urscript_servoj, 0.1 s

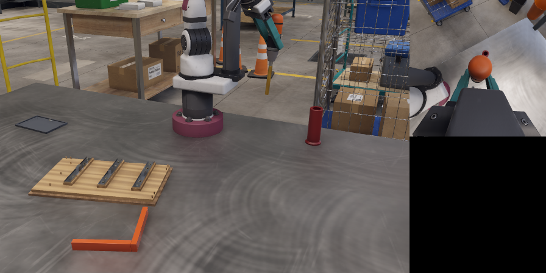R joints -48 -10 121 7 92 -133, 55 262 1076, -45 31 -84, 58 81 -2, 34. Camera 1176 582 1318, -82 -39 -41, -42 91 -1
servoj([-0.8459, -0.1736, 2.1066, 0.1165, 1.5990, -2.3231])
rq_move(145)

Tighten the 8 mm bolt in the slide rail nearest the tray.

servoj([-0.6488, -0.2374, 2.1674, 0.0427, 1.6401, -2.3759])
rq_move(254)
